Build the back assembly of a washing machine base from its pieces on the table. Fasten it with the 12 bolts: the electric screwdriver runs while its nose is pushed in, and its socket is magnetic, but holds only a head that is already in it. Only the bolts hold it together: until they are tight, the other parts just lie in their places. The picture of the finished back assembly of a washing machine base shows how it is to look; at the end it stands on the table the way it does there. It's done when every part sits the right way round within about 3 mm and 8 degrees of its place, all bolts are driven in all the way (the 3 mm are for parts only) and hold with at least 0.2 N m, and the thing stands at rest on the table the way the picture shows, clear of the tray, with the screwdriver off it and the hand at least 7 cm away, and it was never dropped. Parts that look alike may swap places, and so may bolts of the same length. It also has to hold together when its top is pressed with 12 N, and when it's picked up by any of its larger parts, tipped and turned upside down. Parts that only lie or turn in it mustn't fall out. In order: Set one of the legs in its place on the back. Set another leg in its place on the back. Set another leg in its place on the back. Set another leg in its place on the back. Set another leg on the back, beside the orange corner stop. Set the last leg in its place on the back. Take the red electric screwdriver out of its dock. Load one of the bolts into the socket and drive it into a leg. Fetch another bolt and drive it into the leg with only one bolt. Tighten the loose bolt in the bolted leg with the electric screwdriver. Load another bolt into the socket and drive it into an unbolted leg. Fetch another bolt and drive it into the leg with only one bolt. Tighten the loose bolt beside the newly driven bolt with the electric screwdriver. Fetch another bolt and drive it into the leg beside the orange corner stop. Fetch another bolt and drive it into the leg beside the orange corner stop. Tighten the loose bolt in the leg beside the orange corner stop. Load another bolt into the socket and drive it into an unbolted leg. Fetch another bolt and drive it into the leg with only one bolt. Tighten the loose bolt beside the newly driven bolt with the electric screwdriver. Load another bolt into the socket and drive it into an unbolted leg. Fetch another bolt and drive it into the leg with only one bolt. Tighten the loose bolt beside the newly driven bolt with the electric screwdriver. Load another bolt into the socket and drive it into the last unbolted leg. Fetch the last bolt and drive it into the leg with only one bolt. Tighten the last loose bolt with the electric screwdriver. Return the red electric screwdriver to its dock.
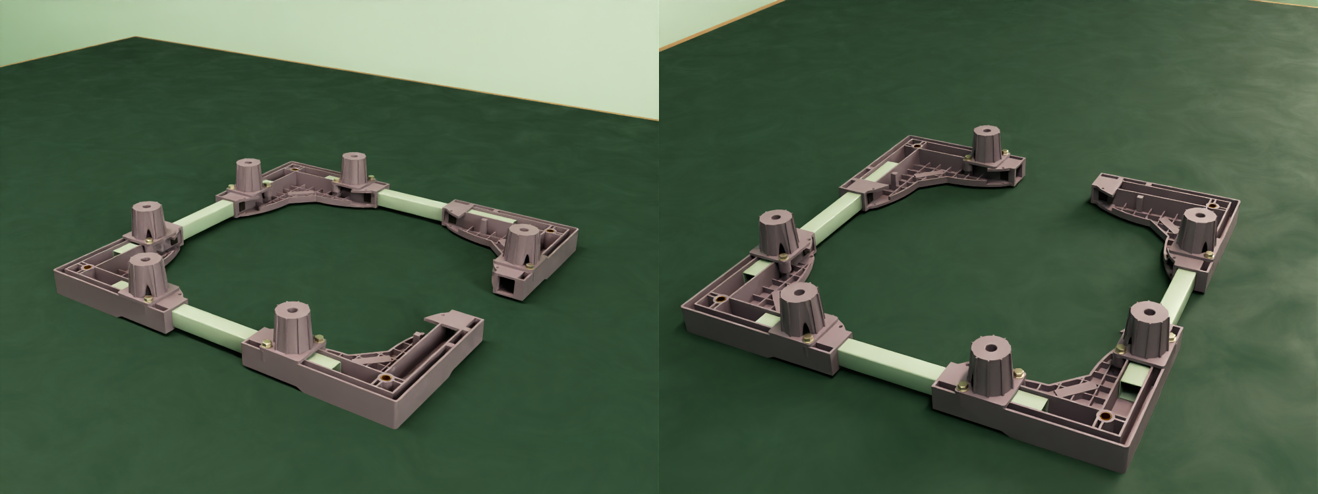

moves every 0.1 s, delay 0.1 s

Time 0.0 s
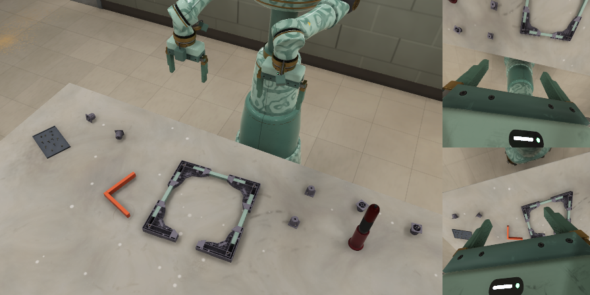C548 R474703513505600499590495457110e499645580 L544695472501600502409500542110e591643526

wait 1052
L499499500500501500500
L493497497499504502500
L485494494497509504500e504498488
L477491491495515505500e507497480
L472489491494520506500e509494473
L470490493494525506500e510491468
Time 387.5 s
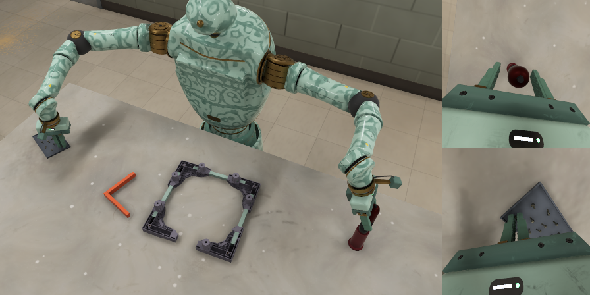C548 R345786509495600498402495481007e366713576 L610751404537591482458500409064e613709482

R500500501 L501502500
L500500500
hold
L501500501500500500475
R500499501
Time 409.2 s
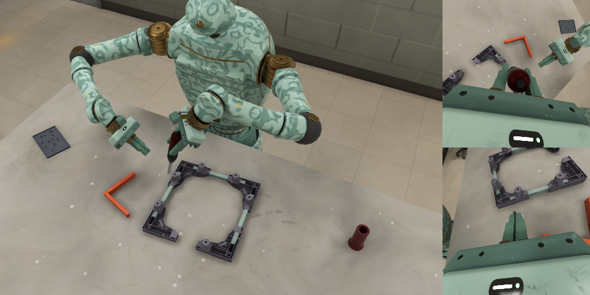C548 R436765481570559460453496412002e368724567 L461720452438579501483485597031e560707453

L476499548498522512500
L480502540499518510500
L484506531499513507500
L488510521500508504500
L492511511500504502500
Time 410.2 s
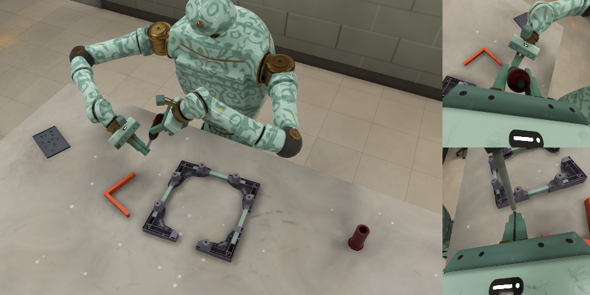C548 R436765482570559460453496412002e368724567 L447726475430567523520488597031e551719452

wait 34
L501500501
L502501501
L502504501
L502505500
L503505500
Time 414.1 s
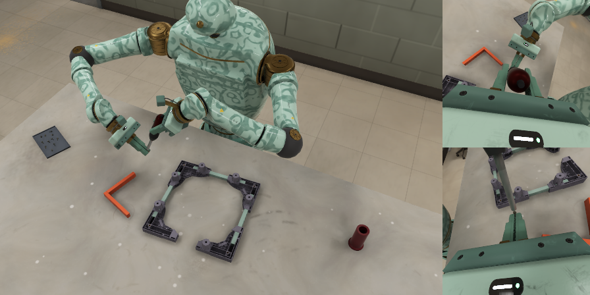C548 R436765482570559460453496412002e368724567 L448727475430567523520488597031e552720452

L503504500
L502503501
L500501501
L500500501
L500500501
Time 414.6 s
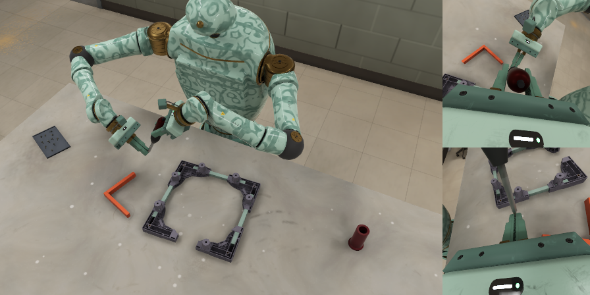C548 R436765482570559460453496412002e368724567 L448730474430567523520488597031e552722452

hold
L500499502
hold
L499499502
hold
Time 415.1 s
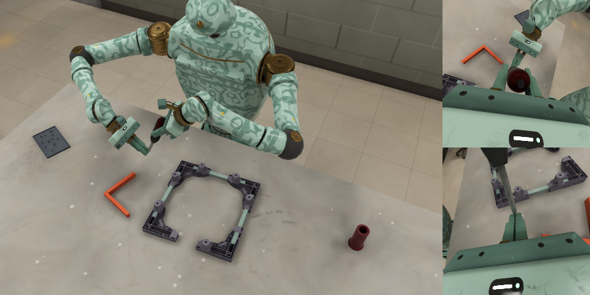C548 R436765482570559460453496412002e368724567 L448730475430567523520488597031e552722452

L499499500
R501498501 L499500500500500501500
L500500500
L500501501
L499502501
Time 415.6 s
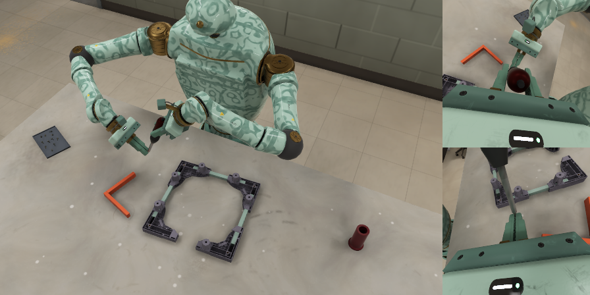C548 R436765482570560460453496412002e368723567 L448730475430567523520488597031e552722452

L498504502
L498506502
L498505502
hold
L499500501
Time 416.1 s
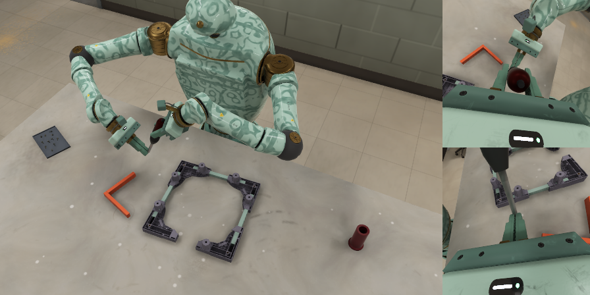C548 R436765482570560460453496412002e368723567 L447731475430567523520488597031e552723453

L501497500
L501497500
L501498500
hold
hold
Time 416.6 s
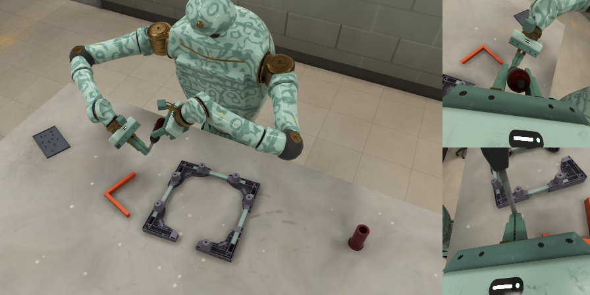C548 R436765482570559460453496412001e368723567 L448730475430567523520488597031e552722453

hold
hold
hold
hold
hold
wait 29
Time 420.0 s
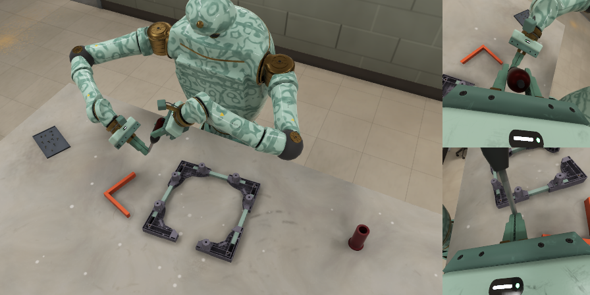C548 R436765482570559460453496412001e368723567 L448730475430567523520488597031e552722452

hold
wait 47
R501500500500500500514
hold
hold
R500499501 L501498501
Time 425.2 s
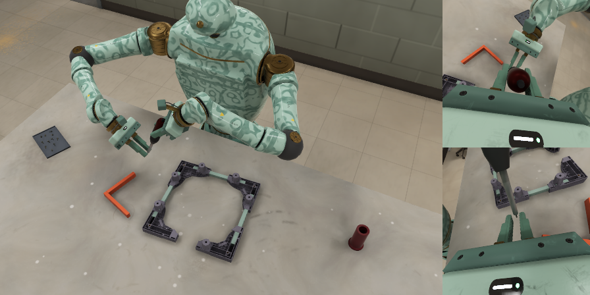C548 R436765482570559460453496412015e368724567 L448730475429567523520488597031e552722453

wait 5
R498499502
R494497503 L501498501
R486497506502501502500 L502496500499501500500
R476497508503501504500 L503494499498503499500
R465500511505502506500 L504495495496507496500
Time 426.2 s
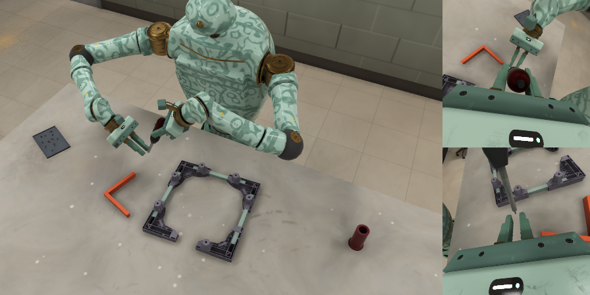C548 R432764483569561461452497412015e367722570 L448730474430568523521489597031e552721452

R455503513508503508500 L505498491493511492500
R449506514510504510500 L506503487489517488500
R444507514511504512500 L506508484486523486500
R442508514511505513500e499485507 L506512485487524486500
R441508514511505514503 L506515487490521487500
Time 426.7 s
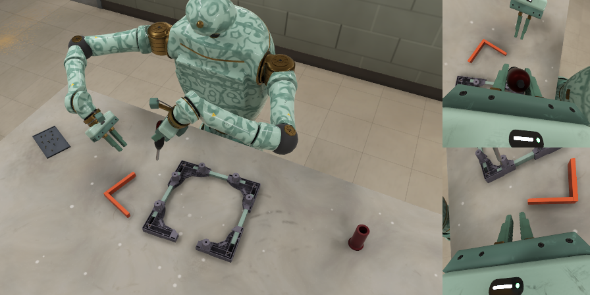C548 R406766490555577467447502415015e365716577 L451732468452583527548499588031e543713453

R441507514511505514500 L507514491493515491500
R441507514511506514492 L506512495495510495500
R441507514510506515500 L505508498497505497500
R440506514510506515500 L503505501
R440506513510506515500 L502502502
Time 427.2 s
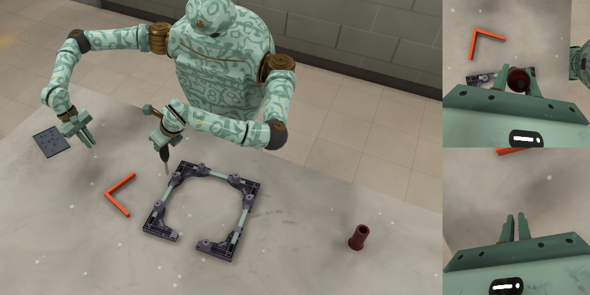C548 R375771497532592479438503422010e365712578 L454738464469591527564500577031e539712453

R440507513509506515500
R440507513509506515500
R443507514508506515500
R451510512507505513500
R461513509505504511500
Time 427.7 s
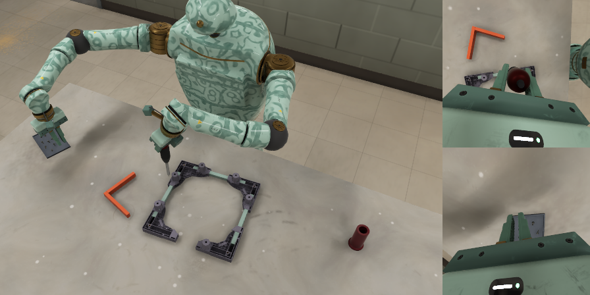C548 R345775504507599491429498429010e366710573 L454739464469591527564499577031e539712453

R474515506504503508500
R486516504502502505500
R494513501
R498509500
R500504500
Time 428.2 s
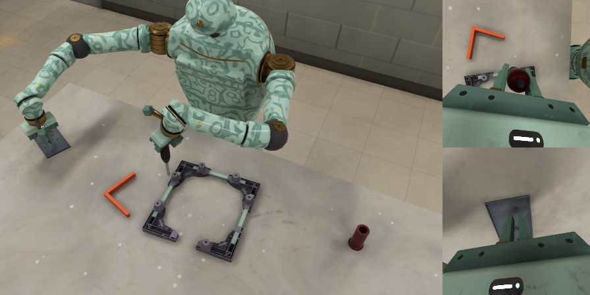C548 R335782506497600496427495432010e366713569 L454739464469591527564499577031e539712453

hold
hold
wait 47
L501500500
L501503500
L501506500
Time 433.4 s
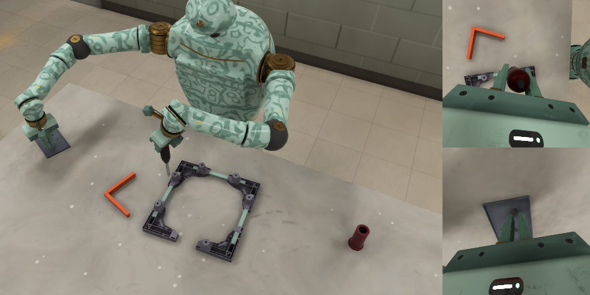C548 R335783506497600496427495432010e366713569 L454739464469591527564499577031e540713453

L501509501
L501508501
L501506501
L501503501
L501501501
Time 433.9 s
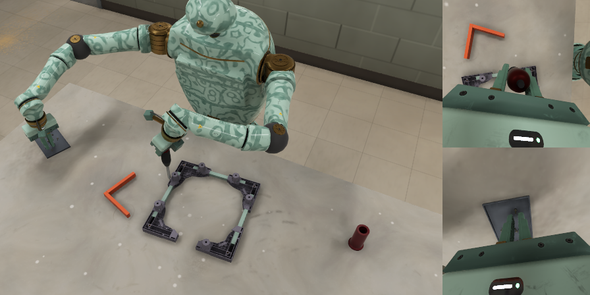C548 R335783506497600496427495432010e366713569 L454744464469591527564499577031e540715453

hold
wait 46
L502499501
L503499502
L503500501
L503500501
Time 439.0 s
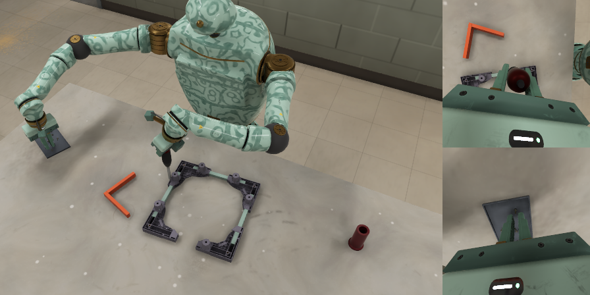C548 R335783506497600496427495432010e366713569 L455744465469591527564500577031e541716453

L502501501
L501501501
L500501501
hold
L501500501
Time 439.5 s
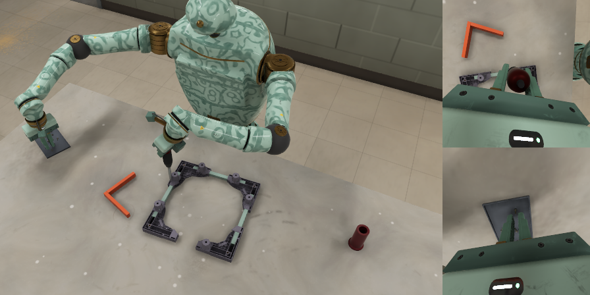C548 R335783506497600496427495432010e366713569 L455745465469591527564499577031e541717453

L501501501
L500501501
L500501501
L500501500
hold
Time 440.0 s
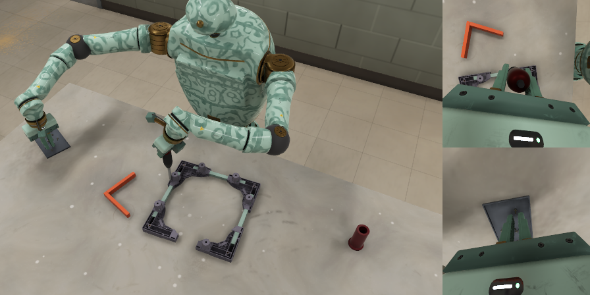C548 R335783506497600496427495432010e366713569 L455746465469591527564500577031e541717453

hold
L501498501
hold
hold
hold
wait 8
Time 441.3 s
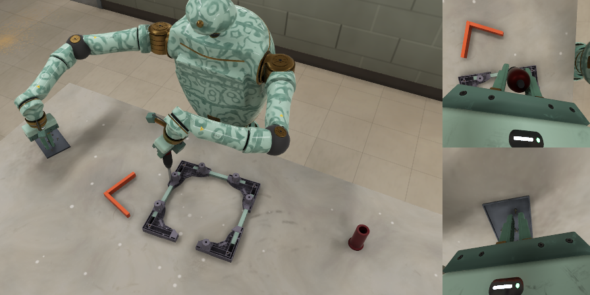C548 R335783506497600496427495432010e366713569 L455746465469591527564499577031e541717453

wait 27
L500500500
L500501498
L501500499
L503500501
L502500502
L498500501
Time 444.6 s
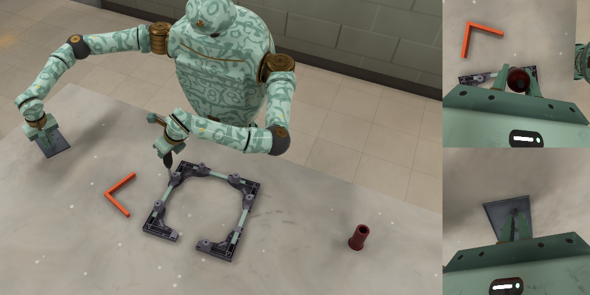C548 R335783506497600496427495432010e366713569 L455746465468591527564500577031e542718453

L498500500
L502500499
L503500500
L500499503
hold
